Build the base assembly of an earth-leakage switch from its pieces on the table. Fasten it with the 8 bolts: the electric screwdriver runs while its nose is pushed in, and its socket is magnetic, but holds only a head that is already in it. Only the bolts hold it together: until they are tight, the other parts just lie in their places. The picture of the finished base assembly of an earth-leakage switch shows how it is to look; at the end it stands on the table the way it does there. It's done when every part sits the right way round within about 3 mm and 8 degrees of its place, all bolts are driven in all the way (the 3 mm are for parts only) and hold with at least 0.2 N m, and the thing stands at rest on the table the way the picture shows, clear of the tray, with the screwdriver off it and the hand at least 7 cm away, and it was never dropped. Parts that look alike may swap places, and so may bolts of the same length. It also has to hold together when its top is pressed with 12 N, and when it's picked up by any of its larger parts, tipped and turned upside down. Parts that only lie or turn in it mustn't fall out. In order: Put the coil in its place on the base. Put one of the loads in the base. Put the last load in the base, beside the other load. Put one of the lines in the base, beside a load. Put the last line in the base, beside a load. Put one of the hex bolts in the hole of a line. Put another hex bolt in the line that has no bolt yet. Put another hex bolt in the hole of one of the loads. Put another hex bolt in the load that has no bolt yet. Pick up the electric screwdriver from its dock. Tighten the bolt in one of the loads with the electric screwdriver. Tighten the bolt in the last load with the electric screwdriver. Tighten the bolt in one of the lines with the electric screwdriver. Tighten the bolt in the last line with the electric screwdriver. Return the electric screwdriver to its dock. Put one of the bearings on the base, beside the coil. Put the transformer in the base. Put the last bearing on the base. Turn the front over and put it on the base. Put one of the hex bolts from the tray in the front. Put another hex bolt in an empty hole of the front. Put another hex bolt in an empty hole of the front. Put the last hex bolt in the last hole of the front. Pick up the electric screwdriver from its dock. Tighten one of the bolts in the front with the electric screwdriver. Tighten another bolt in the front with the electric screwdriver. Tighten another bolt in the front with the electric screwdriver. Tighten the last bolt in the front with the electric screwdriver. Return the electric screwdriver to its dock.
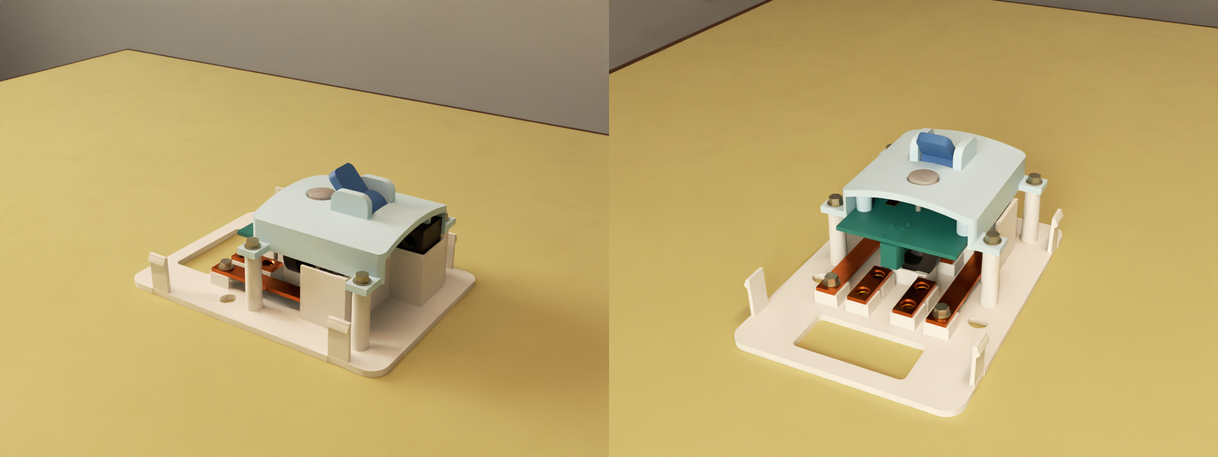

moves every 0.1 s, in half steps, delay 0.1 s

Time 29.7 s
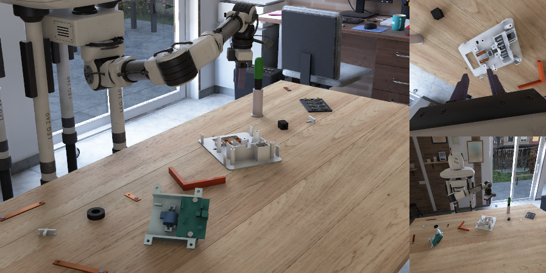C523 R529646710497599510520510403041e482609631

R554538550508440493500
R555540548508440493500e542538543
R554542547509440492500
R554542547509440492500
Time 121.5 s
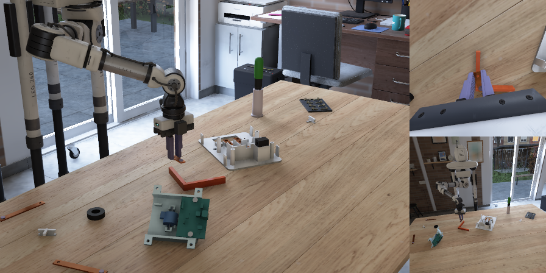C523 R478682649500600500581500559015e393595645

R578494573500512500500e586502503
R580490574500512500500
R580490574500512500500
R581490572501512498500e589502518
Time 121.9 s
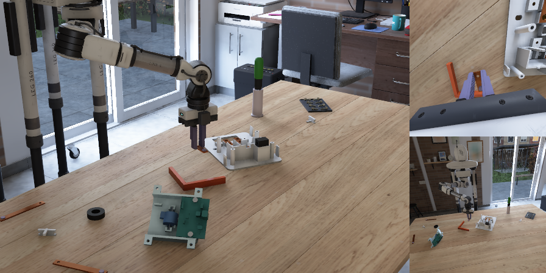C523 R496680665499600500586501551015e412595645

R581490572499512497500
R579490571498510499500
R572494564500510500500e582504531
R561496554500510500500
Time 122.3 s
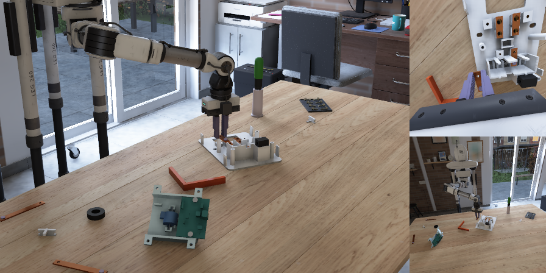C523 R513678680500600500590500544015e431596650

R546506540
R531522527501504498500
R517528514
R508524507
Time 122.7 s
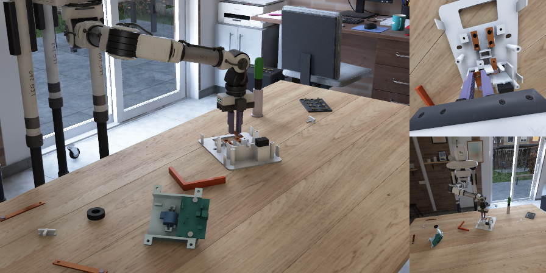C523 R524680690500600500592500539015e443599656

R502514501
R500506500
hold
hold
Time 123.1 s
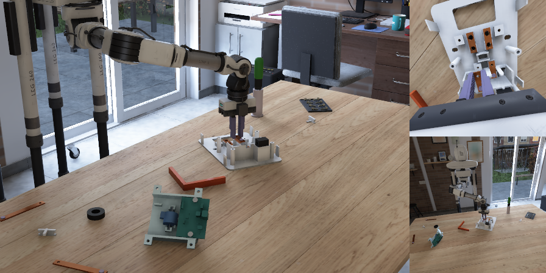C523 R525683690500600500592500538015e444601656

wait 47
R500504500
R500506500
R499508502e505496503
R499508502
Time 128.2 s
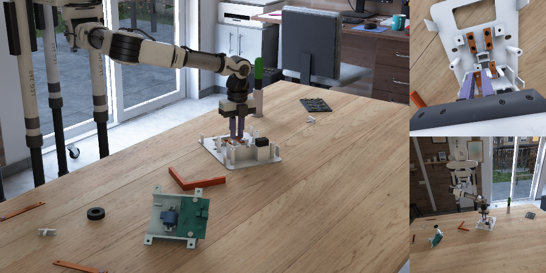C523 R524684690500600500592500538015e444601656

R500508500
R500510500
R500510500
R500512500
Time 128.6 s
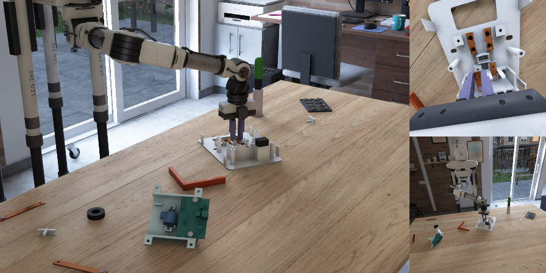C523 R524686691500600500592500538015e445602656

R500512500
R500510500
R501510498
R501510498
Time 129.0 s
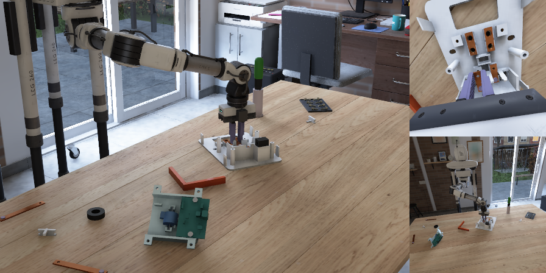C523 R524688691500600500592500538015e445603656

R500510500
R500510500
R500510500
R500510500
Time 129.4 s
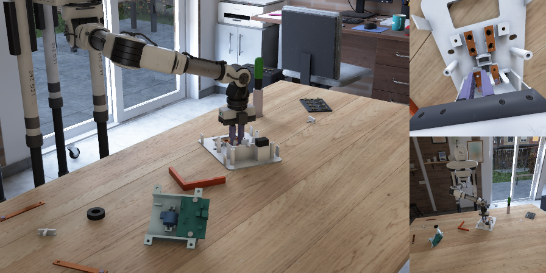C523 R524691690500600500592500538015e445604657

R500512500
R500512500
R500508500
R500506500
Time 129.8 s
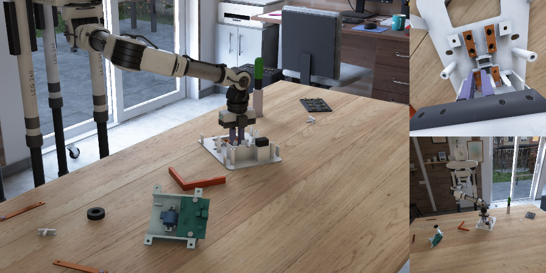C523 R525693690500600500592500538015e446606657

R500506500
hold
R500504500
R500504500
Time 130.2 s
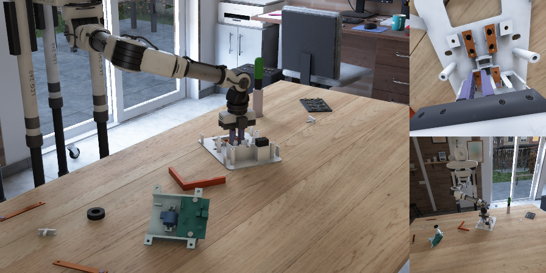C523 R525694690500600500592500538015e446607657

R500504500
hold
R500500500
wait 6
R500500500500500500515
R500500500500500500509
hold
hold
hold
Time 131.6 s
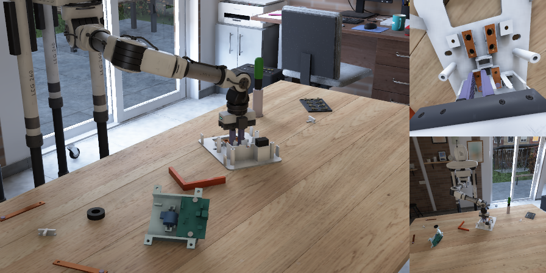C523 R525694691500600500592500538022e446607657

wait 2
R500496500
R500488500
R498480499
R498476499
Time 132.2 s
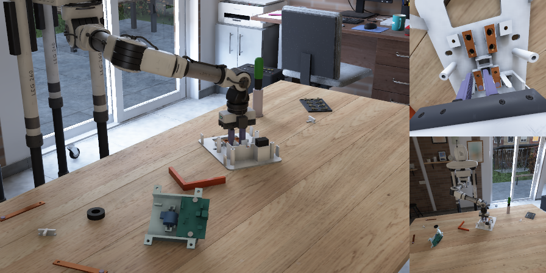C523 R525693690500600500592500538024e446606657

R500478500
R502484501
R500492500
hold
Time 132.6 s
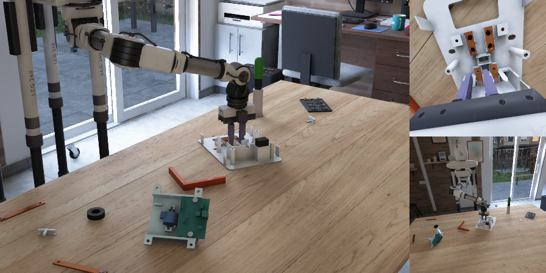C523 R524688690500600500592500538024e445604656

R500500500
hold
hold
R500500500
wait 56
R500494500
R500482500500502500508
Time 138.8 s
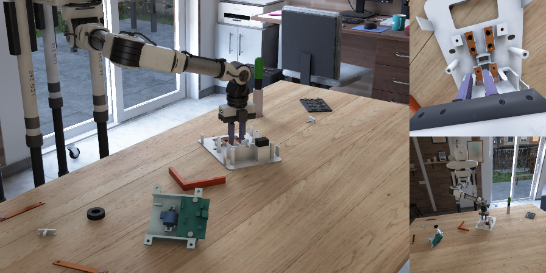C523 R524688690500600500592500538024e445604656

R495466497
R487452490500502500500e483466493
R470450480500506500500
R449462468500512500500
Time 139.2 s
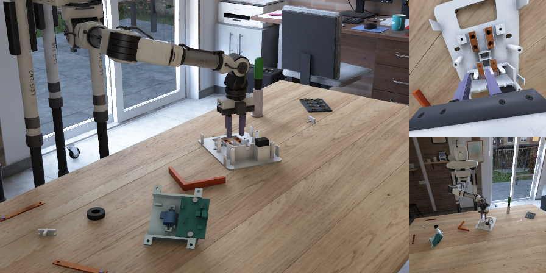C523 R522680689500600500593500537032e443600655

R433478457500516500500
R420492447500518500500e416480470
R411500442499518502500
R407500442501520503500
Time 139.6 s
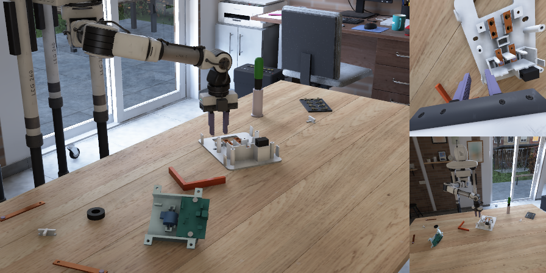C523 R504676677500600500597500524032e422594648

R408498443502520501500e399484483
R408498443500520500500
R407500442499520502500
R407500442500520500500e401486501
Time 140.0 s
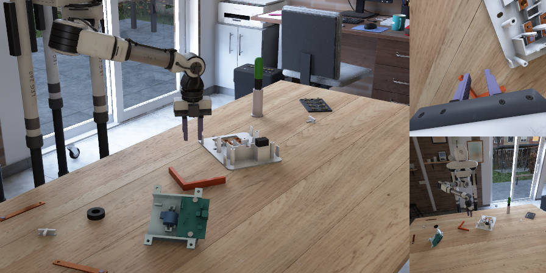C523 R484676665500600500600500508032e400591645

R409502441500520500500
R411500442500520500500
R409502441501520503500e410490520
R409500441501520503500
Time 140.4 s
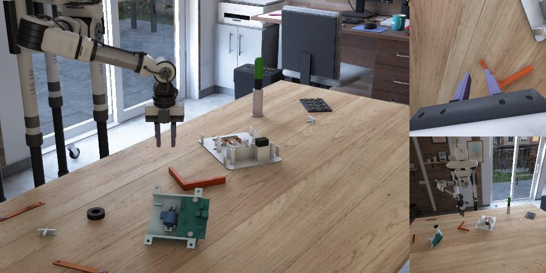C523 R467676654501600500600499495032e384590646

R408500443500520500500e414490529
R407500442500520500500
R405502441500518500500e423492534
R408502440500518500500
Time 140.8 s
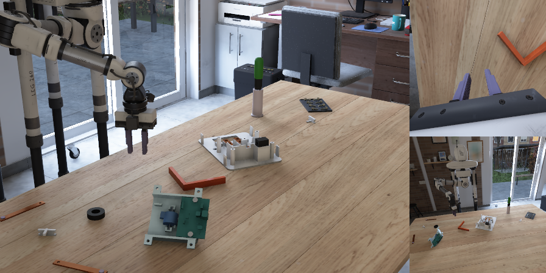C523 R447676641500600500598500480032e365588653

R408500440499520502500
R407500442499520502500e442496536
R407500442500520500500
R410500444500520500500
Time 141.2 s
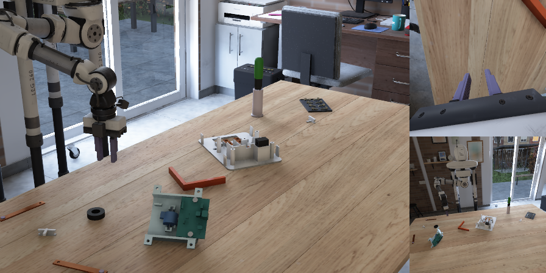C523 R427676628500600500594500466032e350587661

R410500444500520500500e462500531
R409498441499520502500
R409498441499520502500
R411500442500520500500e476506521
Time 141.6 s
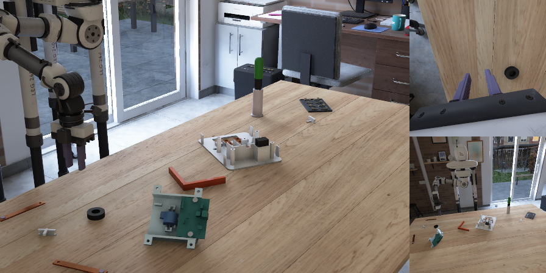C523 R405676614500600500587500451032e339588669

R411502442500520500500
R409500441500520500500
R414500446499518502500e488510509
R419504451499518502500
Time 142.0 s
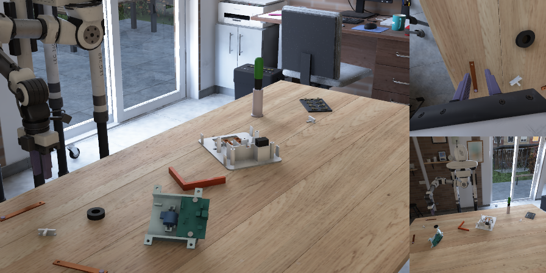C523 R386676602500600500579500439032e335591672

R436512459500514500500
R452524470500510500500e500518496
R470534480499508502500
R482542487
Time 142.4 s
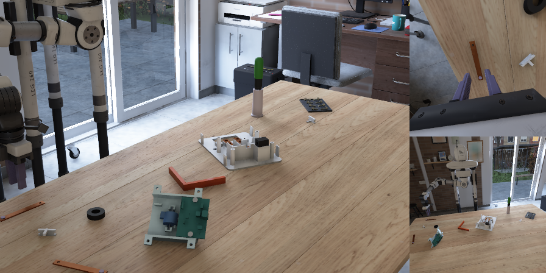C523 R375681595500600501573500432032e335595671

R492538493
R497530498
R498516499
hold
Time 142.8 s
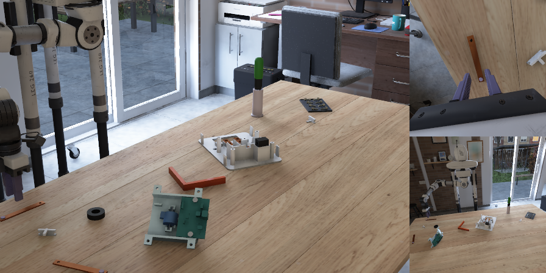C523 R373687594500600500573501432032e335598670

hold
hold
R500500500
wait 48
R500504500
R500512500
R502522501
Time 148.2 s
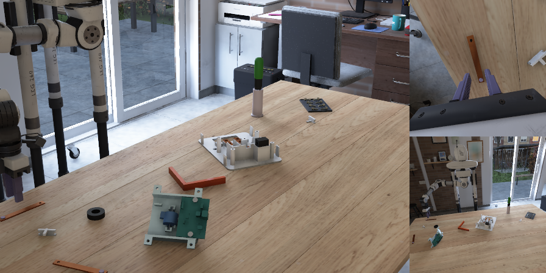C523 R373688594500600500573500432032e335599670

R503530499e503512495
R502534501
R502534501
R502530501
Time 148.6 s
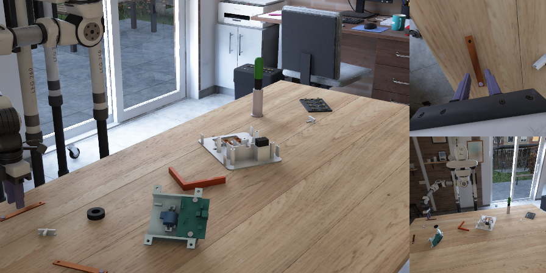C523 R374693594500600500573500432032e336602669

R500516500
R500510500
R500508500
R500508500
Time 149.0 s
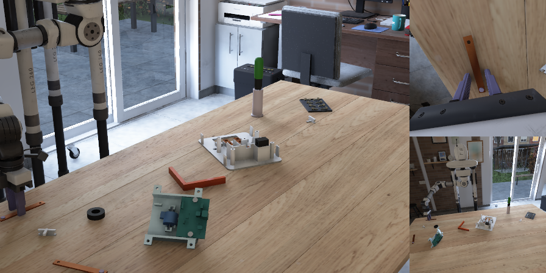C523 R374698594500600500573500432032e336605669

R500504500
hold
R500502500500498500468
hold
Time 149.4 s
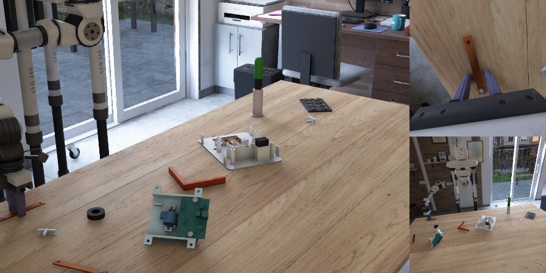C523 R374699594500600500573500432032e336606669

R500502500500500500500
hold
hold
hold
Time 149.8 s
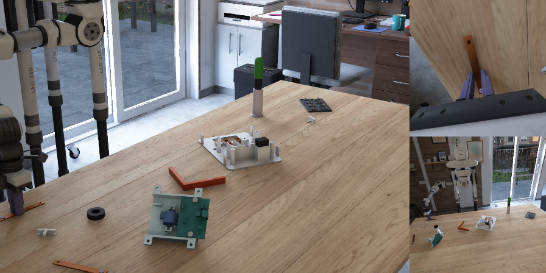C523 R374699594500600500573500432015e336606669

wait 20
R500494500
R500482500
R502466501
R507456504500498500500
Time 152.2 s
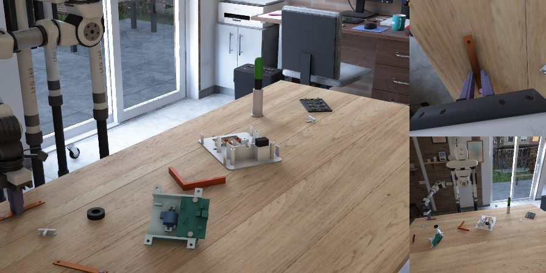C523 R374697594500600500573500432015e336605669

R522462515500496500500
R540476527500492500500e498476503
R560488539500486500500
R575490550501482498500e504482498
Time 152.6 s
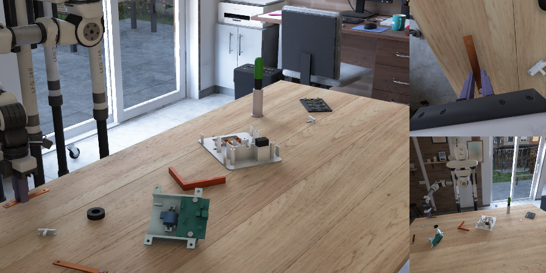C523 R378690598500600500576500435015e335600670

R585492556501480498500
R590492561500480500500e513484489
R593492563500480500500
R593490563500478500500e523486481
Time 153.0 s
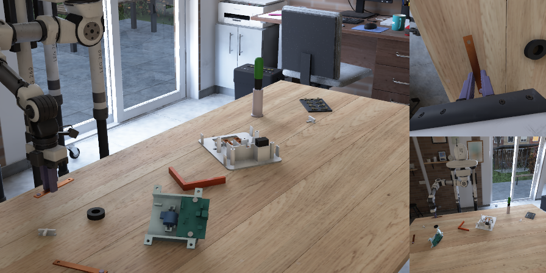C523 R396688609500600499584500446015e337596669

R592490560498478499500
R592492560498480499500
R592492560501480498500e540494470
R591490562500480500500
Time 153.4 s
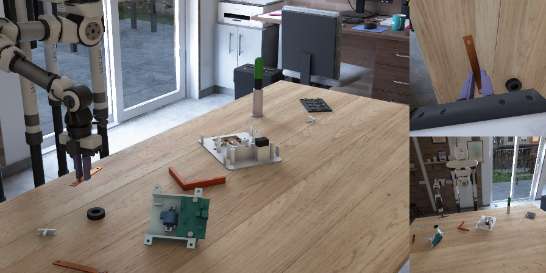C523 R419686624500600498592499462015e345594663

R591490562500480500500
R590490561500478500500e555498465
R590492561500478500500
R591492559500480500500
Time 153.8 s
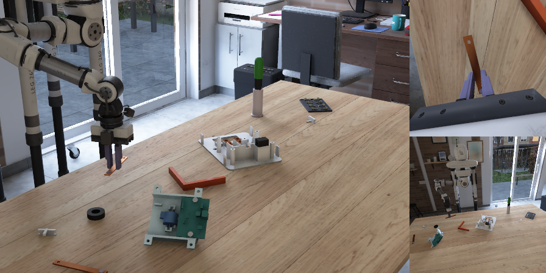C523 R436684636500600498597499475015e354593657

R592492560500480500500e575502465
R592490560499478497500
R592490560498478499500
R592492560500480500500e594504473
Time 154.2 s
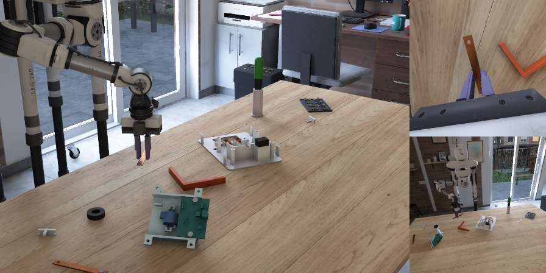C523 R458682650501600497600499492015e375595648

R592494560500480500500
R592492560498480499500
R591492559498480499500e602506491
R591490559500480500500
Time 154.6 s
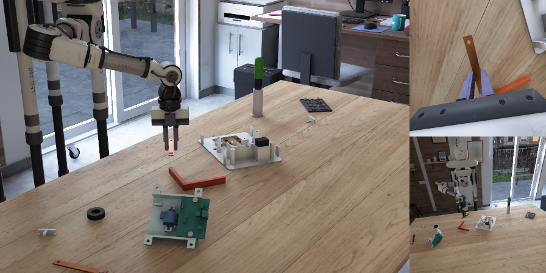C523 R476681662501600497600499506015e391596645

R590490561500478500500
R591490562498478499500e604504511
R591490559498480499500
R589490558498480499500
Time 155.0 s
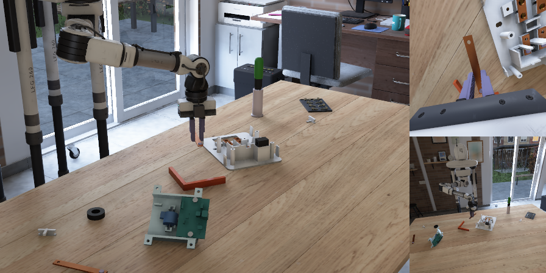C523 R495679675501600496598500522015e413597645

R579492552500482500500e587502525
R567496543500486500500
R551510532498488499500
R534524522498492499500
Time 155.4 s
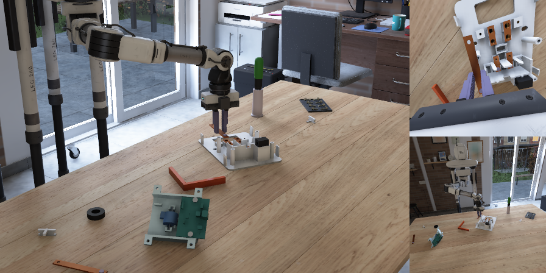C523 R514677687501600496594500535015e435599652

R518526513
R506522506
R500512500
hold
